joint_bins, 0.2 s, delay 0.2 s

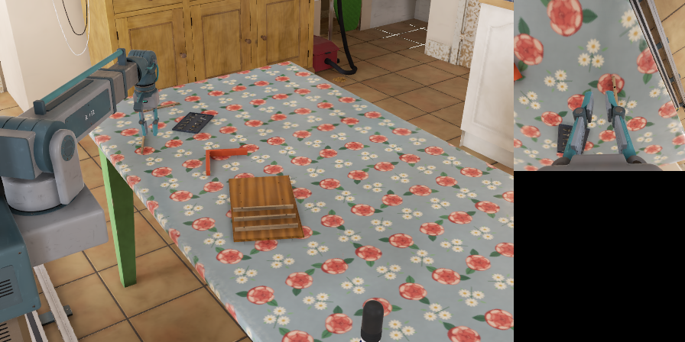R joints -45 87 70 76 0 -88 -10, 473 434 78, 0 -1 -100, -83 56 0, 20. Torso joints 605. Base. Camera -121 -1232 914, 44 75 -50, 86 -52 -2

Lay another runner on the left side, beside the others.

125 128 131 131 128 129 123 53 128 128 128 128
